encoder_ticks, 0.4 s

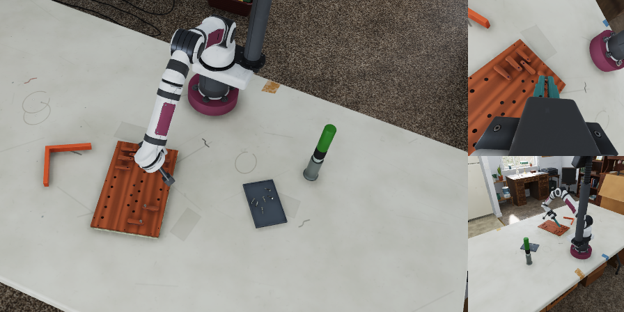R joints -2 53 83 -45 97 104, 338 -54 76, -56 -29 -78, -74 61 30, 6. Camera 1062 356 1255, -56 -13 -82, -37 92 11
2026,2654,2990,1535,3146,3236,6

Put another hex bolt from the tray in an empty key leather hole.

2111,2687,2946,1503,3171,3486,0
